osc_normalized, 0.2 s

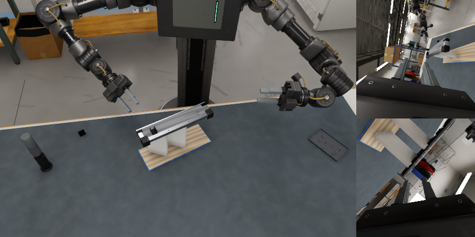R 537 -221 227, 65 72 -23, -50 64 58, 32. L 521 258 323, 6 -100 0, 0 0 -100, 38. Base. Camera 1267 30 1099, -62 -6 -78, -10 99 1

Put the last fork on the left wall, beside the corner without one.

[0.028, -0.184, -0.184, -0.226, 0.276, -0.171, 0.41, 0.000, 0.000, 0.000, 0.000, 0.000, 0.000, 0.30, 0.000, 0.000, 0.000]
